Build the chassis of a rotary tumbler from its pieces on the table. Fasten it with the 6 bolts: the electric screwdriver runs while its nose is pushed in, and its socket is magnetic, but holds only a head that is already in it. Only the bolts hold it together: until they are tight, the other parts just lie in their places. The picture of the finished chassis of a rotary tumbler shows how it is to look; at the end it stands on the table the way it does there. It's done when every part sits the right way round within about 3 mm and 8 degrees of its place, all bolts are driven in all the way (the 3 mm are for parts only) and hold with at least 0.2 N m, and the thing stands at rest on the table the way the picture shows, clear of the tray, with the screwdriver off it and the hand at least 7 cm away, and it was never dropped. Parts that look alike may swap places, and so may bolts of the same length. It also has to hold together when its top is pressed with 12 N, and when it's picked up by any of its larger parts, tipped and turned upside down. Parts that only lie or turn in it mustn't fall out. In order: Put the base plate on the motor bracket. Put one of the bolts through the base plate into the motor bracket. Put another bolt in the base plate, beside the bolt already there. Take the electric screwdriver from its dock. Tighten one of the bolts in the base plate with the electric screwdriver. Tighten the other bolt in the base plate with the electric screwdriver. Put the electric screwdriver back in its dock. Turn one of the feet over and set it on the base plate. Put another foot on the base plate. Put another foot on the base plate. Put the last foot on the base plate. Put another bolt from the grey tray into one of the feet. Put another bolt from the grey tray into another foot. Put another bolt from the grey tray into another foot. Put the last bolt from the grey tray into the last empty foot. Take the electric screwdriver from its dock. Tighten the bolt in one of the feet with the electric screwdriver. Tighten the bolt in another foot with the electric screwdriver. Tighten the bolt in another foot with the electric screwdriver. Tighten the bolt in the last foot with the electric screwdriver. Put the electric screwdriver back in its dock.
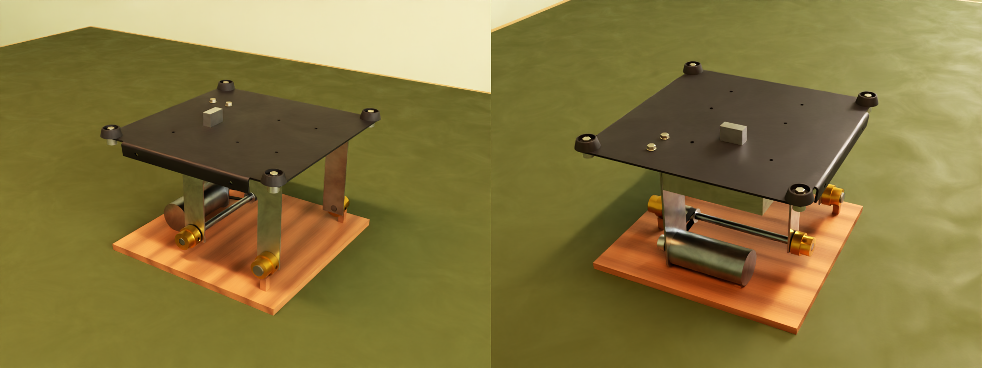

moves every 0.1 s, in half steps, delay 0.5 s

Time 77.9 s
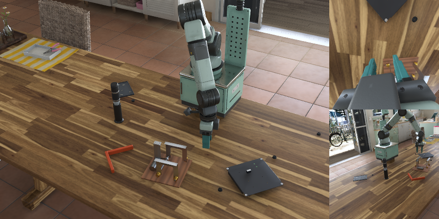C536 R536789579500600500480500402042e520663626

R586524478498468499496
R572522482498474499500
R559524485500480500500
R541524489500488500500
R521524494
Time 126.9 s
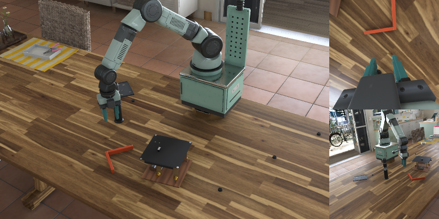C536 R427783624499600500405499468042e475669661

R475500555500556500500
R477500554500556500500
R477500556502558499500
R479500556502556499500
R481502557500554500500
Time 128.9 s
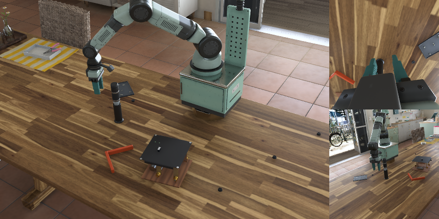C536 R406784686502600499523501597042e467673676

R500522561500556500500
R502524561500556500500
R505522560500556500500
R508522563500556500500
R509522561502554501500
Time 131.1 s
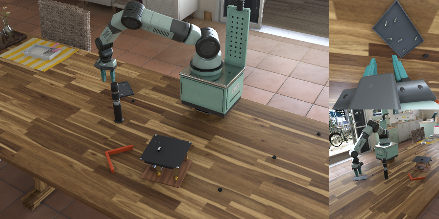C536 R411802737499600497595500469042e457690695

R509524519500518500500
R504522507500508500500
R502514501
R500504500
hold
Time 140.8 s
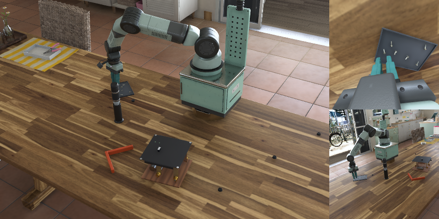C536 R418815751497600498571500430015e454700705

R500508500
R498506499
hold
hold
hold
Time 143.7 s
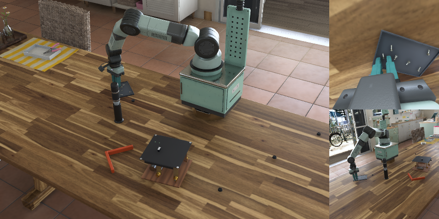C536 R419819751497600498573500431015e453703706

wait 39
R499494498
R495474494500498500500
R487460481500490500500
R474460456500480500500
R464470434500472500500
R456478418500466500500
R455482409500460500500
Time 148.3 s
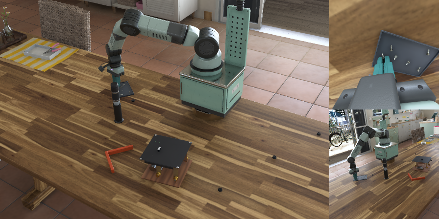C536 R419819751497600498573500431006e453702706

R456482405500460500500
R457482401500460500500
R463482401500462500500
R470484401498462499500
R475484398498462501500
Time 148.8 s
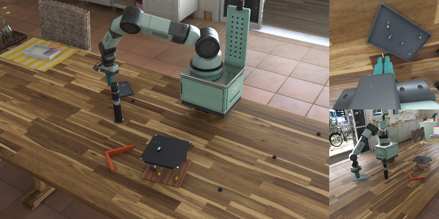C536 R411810738498600497585501447006e454696696

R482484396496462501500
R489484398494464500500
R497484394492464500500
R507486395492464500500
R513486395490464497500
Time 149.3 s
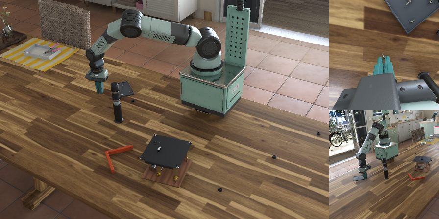C536 R400806711499600497598500481006e455695682

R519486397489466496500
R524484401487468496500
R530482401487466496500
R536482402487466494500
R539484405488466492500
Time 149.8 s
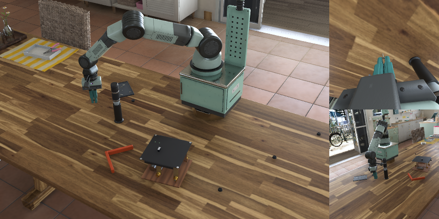C536 R398801683501600491599501516006e458691671

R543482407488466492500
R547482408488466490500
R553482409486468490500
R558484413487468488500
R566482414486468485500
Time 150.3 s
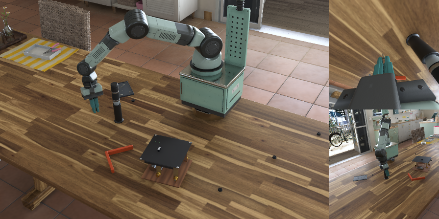C536 R405797656509598481588501547006e462687664

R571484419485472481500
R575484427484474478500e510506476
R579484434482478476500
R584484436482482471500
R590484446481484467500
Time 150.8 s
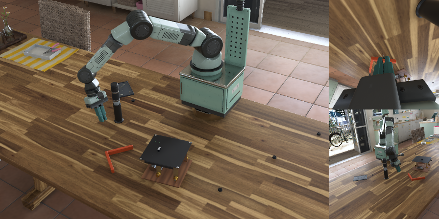C536 R419792631524594475570501572006e466685657

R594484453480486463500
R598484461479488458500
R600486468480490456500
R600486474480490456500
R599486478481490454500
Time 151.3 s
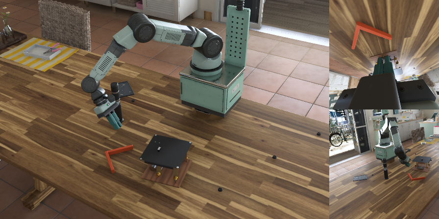C536 R440788611549582470551501586006e468686651

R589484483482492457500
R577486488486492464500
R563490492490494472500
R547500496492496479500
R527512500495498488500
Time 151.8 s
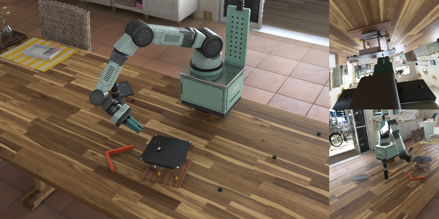C536 R466784600578551464541501591006e465693651

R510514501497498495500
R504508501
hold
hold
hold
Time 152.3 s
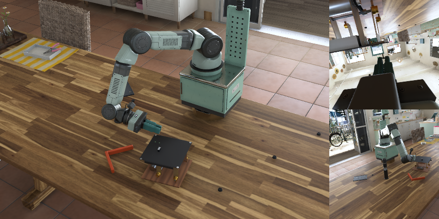C536 R485781597591521465536500593006e462701650

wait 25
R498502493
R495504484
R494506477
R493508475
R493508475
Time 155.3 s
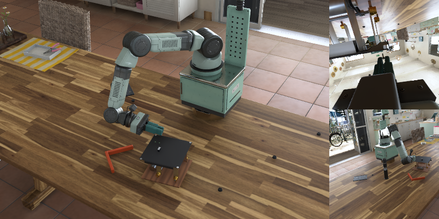C536 R487783597592518466535501594006e462704650

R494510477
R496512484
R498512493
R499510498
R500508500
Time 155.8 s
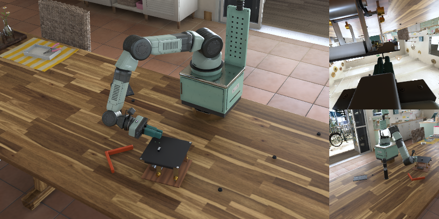C536 R485784592592518466535501594006e462707648

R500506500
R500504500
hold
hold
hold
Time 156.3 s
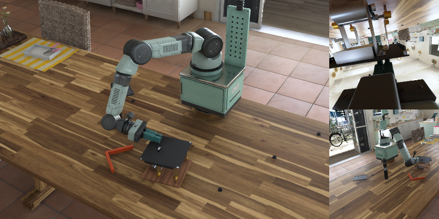C536 R484787589592518466535501594006e462711646

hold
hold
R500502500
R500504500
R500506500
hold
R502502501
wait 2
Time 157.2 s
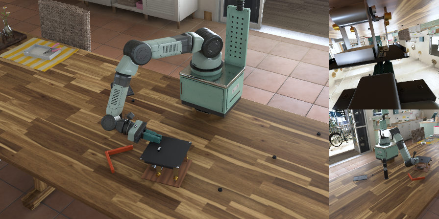C536 R484788589592518466535501594006e462712646

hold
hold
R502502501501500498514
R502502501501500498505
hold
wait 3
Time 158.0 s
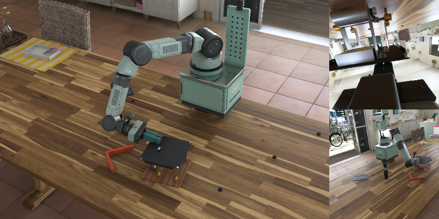C536 R484788589592518466535501594006e462712646

hold
hold
R498500499500500500504
R496492501
R491476503500500500509
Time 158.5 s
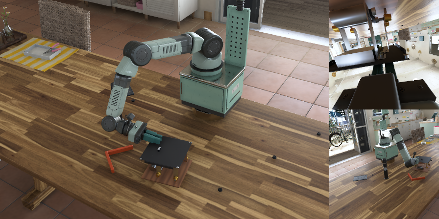C536 R485789589592517466535500594011e462713646

R486472504
R484478505
R488488505
R495494503
hold
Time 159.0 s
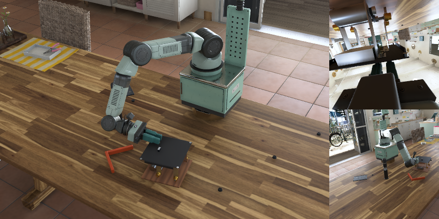C536 R484787590592517466535500594021e462712646

hold
hold
hold
hold
hold
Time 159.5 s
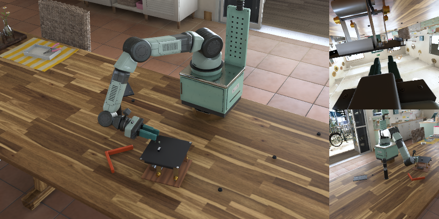C536 R481783591592517466535500594022e462709647

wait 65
R496496501501500502520
R481486500503498509500
R462480501505498516500
R438486504509498526500
R420494509511496533500
R406500513512494537500
R399500517513494540500
R399500522512496541500
R399498528512496541500
R400498534512494541500
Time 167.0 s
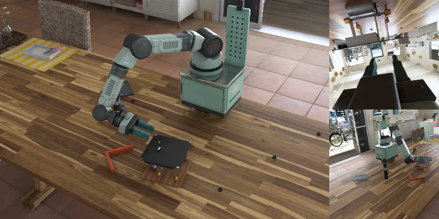C536 R473780591590530468534500594042e463704647

R399500544511494539500
R406504553510494536500
R412504563508492534500
R418500571507490531500
R424500577506490529500
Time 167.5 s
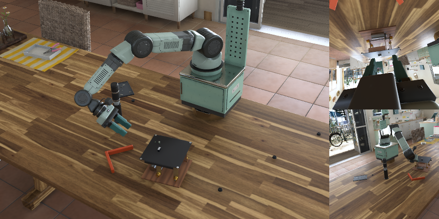C536 R447780597574563477529500596042e464702647

R436502581504490526500
R439502590503490524500
R445500590502488520500
R449500597505488518500
R456504595503488518500
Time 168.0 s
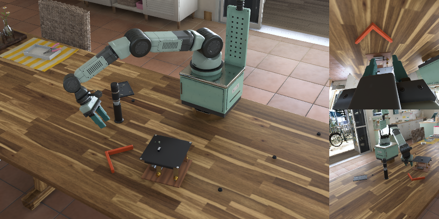C536 R422780612550586488522500598042e462702650

R461504601501488517500
R466502605501486517500
R470500604500486519500
R477500602501488517500
R485502604502488515500
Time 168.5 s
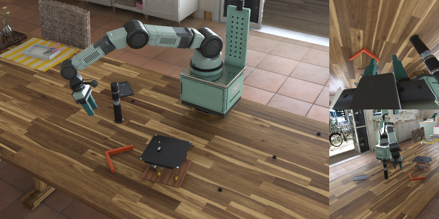C536 R406780636532595496512501599042e460695659

R494510607500488515500
R502516603500488513500
R511520602501488511500
R520524600500488508500
R529528597498488506500
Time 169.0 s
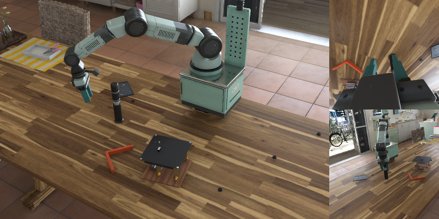C536 R397780664516599499500501600042e460687671

R537534597499488504500
R542534588501490504500
R547538585501490502500
R553542581500490500500
R559546581500490500500
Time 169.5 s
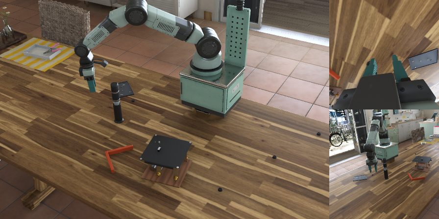C536 R399785692506600500488500599042e462680685

R559544574500490500500
R561544575500490500500
R557542566500490500500
R549538553500492500500
R538534539500494500500
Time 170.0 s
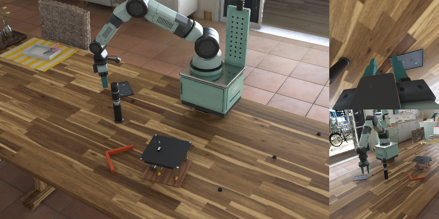C536 R411795717503600501478500597042e463678700

R527530527500496500500
R516526515
R505518506502498501500
hold
hold
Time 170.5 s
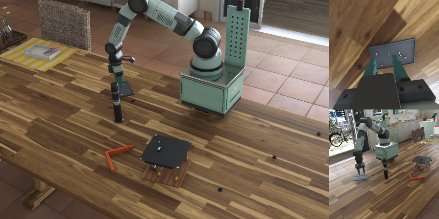C536 R426807735502600501469500595042e465680715

hold
hold
hold
hold
hold
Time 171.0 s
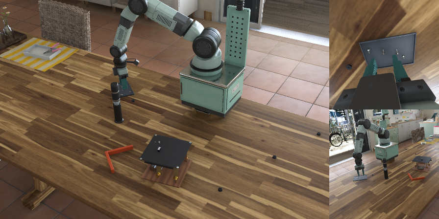C536 R430813739502600501466500594042e465683719

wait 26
R500502500500500500477
R500506500
R501510502
R501514502
R500514500
R500514500
R500514500499502498500
R500514500
R500512500500500500500
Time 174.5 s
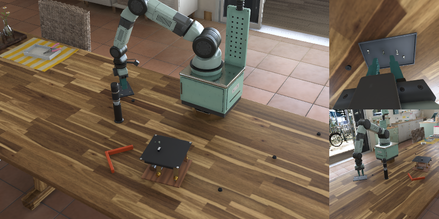C536 R430814739502600501466499594023e464684719

R500510500
R502508501
hold
R499502502
R500502500
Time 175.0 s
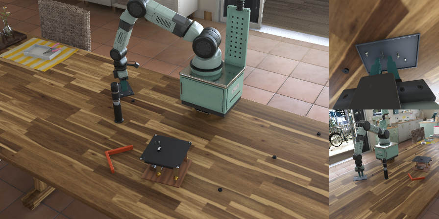C536 R430818739503600501467500594019e463688720

R500502500
hold
hold
hold
hold
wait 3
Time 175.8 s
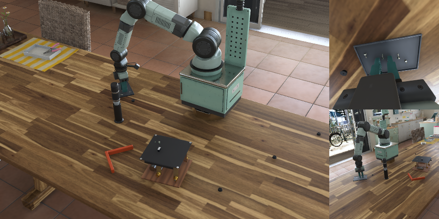C536 R430819740503600501467500594019e462689721

hold
hold
R500502500500500500481
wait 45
R501492498
R499472496
R494450486501502496500
R489436474502504492500
R486428458504506489500
R485422445504508487500
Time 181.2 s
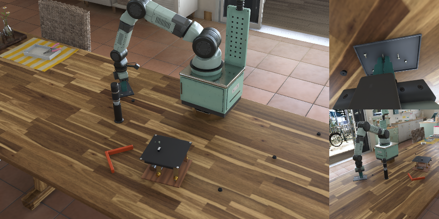C536 R430820740503600501467500594006e462689721

R484418435505508485500
R485416426505508483500
R487418427505508483500
R485414424503510482500
R489416428503510482500
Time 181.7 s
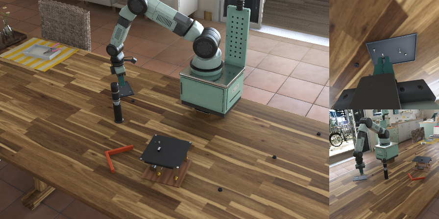C536 R428806734507600502470500595006e464680712

R493422429503508482500
R496426425503510482500
R501432421503510482500
R506436412502510480500
R510448407503512478500
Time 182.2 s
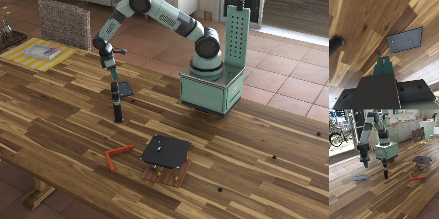C536 R424783715522597505478500597006e468670694

R512458399501514475500
R517470396501514475500
R523480396502514473500
R528488396500514473500
R534494395498514472500
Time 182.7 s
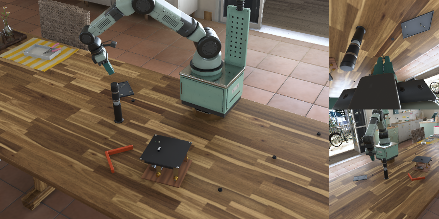C536 R424763693539592505486500599006e470667682

R537498398497514474500
R542502398497514474500
R548508406497514474500
R556516406498514472500
R559518409497514474500
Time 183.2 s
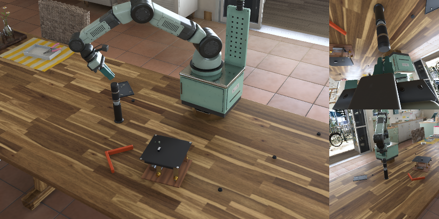C536 R429755665560580501499500600006e468674671

R564524413496514474500
R567530416495516475500
R570538421495516475500
R571544425493514475500
R571548432493514475500
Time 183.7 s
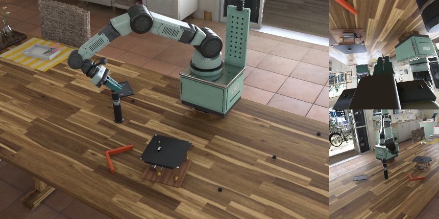C536 R441756638577563491512500599006e466681662

R572550434492514477500
R568546443494512479500
R567544451493512481500
R559538464493512483500e500530481
R550534473494508486500
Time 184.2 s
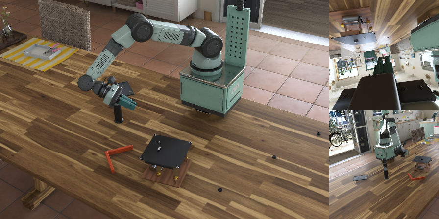C536 R459765616588543478525500597006e465688654

R534530483497506491500
R519526491
R509520497
hold
hold
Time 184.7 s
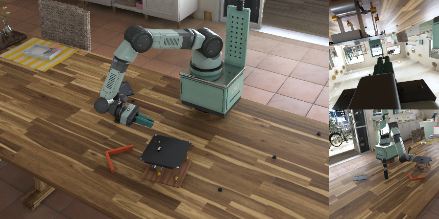C536 R478777601591523465536500593006e464698648

hold
hold
hold
hold
hold
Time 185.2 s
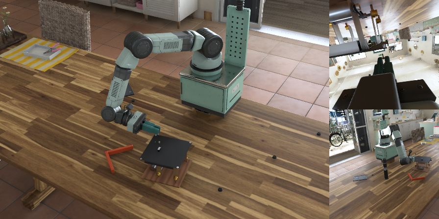C536 R483783599591518462538500592006e464703647

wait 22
R496502493
R493504481
R491506474
R491508474
R492508477
R494510479
R496512486
R497512495
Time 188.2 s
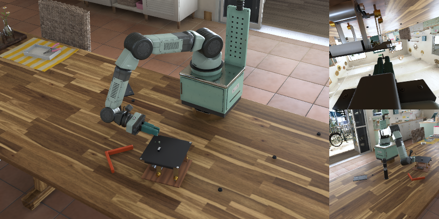C536 R482784596591518463538500592006e464704646

R498510499
R500508500
hold
hold
hold
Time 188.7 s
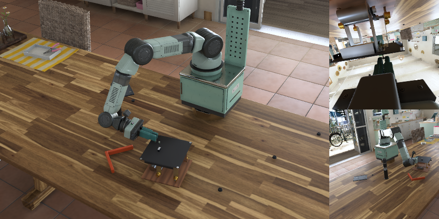C536 R480786591591518462538500592006e464709643

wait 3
R502502501
R502504501
R500506500
R500506500
R500504500
hold
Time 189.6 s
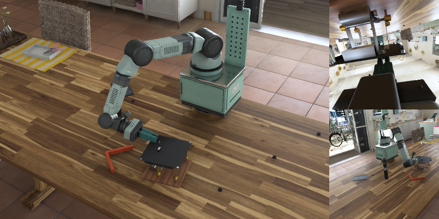C536 R480788591591519462538500592006e464711643

hold
hold
hold
hold
R500504500500500500514
R500504500500500500505
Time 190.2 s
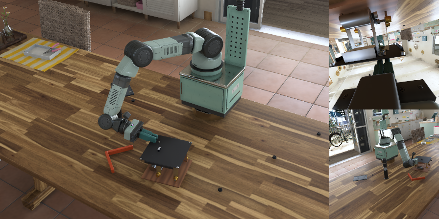C536 R480788591591518462538500592006e464712643

hold
R500500500
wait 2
R500498500500500500504
R498488501
R491474503500500500511
